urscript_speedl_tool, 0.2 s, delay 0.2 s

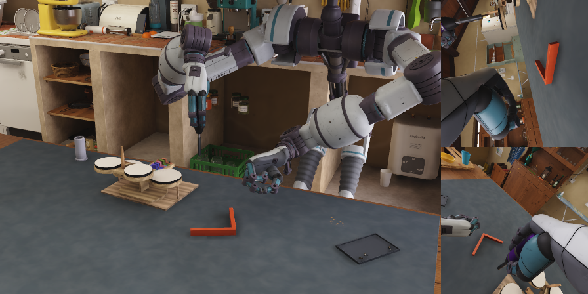R -62 497 1493, 2 100 2, -11 2 -99, 25, tips 22 36 153, 34 80 154, 9 82 154. L 125 660 1324, 0 36 -93, 98 20 7, 0, tips 24 -50 133, 28 -66 135, 9 -54 84. Base. Camera 1547, 0 37 93, 100 0 0

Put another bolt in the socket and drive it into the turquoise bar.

speedl(in_tool([0.189, 0.128, -0.037, 0.00, 0.00, 0.00]), a=5) # right
rq_move(233) # right
set_thumb([0.000, 0.000, 0.000]) # right
set_index([0.000, 0.000, 0.000]) # right
set_middle([0.000, 0.000, 0.000]) # right
speedl(in_tool([0.015, -0.049, -0.016, 0.52, -0.13, 0.14]), a=5) # left
rq_move(255) # left
set_thumb([0.000, 0.000, 0.000]) # left
set_index([0.000, 0.000, 0.000]) # left
set_middle([0.000, 0.000, 0.000]) # left
set_base([0.000, 0.000, 0.00])
